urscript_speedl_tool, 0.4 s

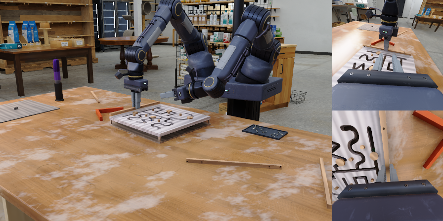R -133 371 1389, -1 100 0, -71 -1 70, 11. L -2 304 1308, -81 26 53, 55 0 83, 26. Base. Camera 431, 0 27 96, 100 0 0

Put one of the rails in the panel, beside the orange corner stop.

speedl(in_tool([-0.003, -0.004, 0.009, 0.00, 0.00, 0.00]), a=5) # right
rq_move(255) # right
speedl(in_tool([0.000, 0.000, 0.000, 0.00, 0.00, 0.00]), a=5) # left
rq_move(195) # left
set_base([0.000, 0.000, 0.000])
